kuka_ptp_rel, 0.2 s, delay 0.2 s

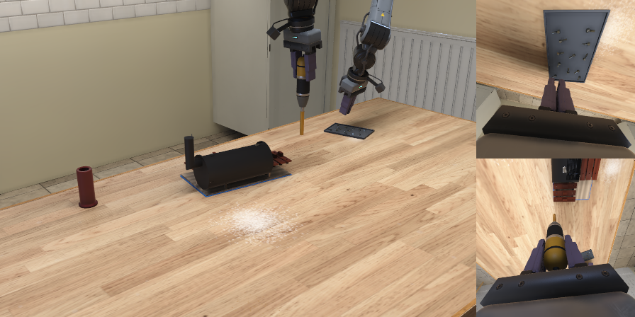R joints 68 33 -93 102 -71 -18 64, 411 -107 289, 0 13 -99, -100 0 0, 36. L joints 56 37 -124 83 -47 -8 -36, 239 283 69, -32 2 -95, 11 -99 -6, 8. Torso joints 665. Base. Camera 1437 -1178 647, -72 59 -38, 64 77 -1

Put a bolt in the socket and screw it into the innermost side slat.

R: PTP_REL {A1 -0.04, A2 0.01, A3 -0.02, A4 0.05, A5 0.01, A6 -0.03, A7 0.03}
R: GRIP(0.0)
L: PTP_REL {A1 -1.44, A2 -1.60, A3 -0.33, A4 -3.11, A5 1.02, A6 0.89, A7 -1.52}
L: GRIP(8.8)
